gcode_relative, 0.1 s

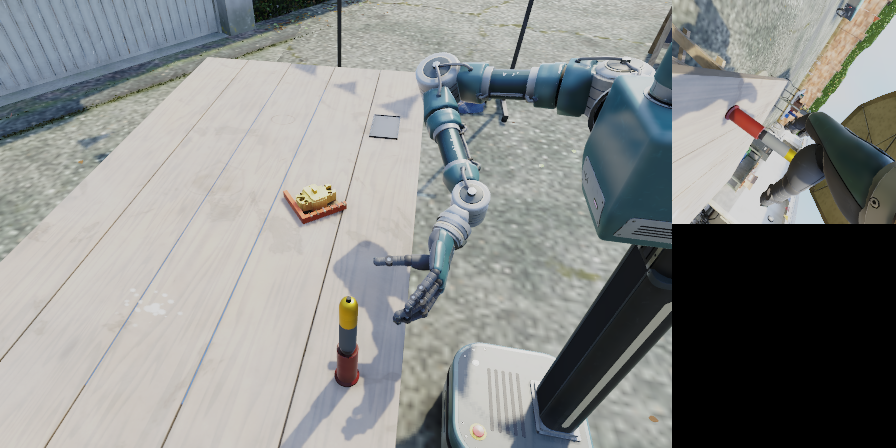R 428 185 923, 89 39 -25, -44 88 -20, 96, tips 15 -12 123, 21 105 125, 4 106 125, -12 107 122, -28 105 102. Base. Camera 422 677 1538, 15 -71 -69, -98 -20 -1

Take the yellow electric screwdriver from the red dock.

G91 G1 X-8.0 Y6.0 Z1.9 A0.8 B-1.9 C2.9 S96.0
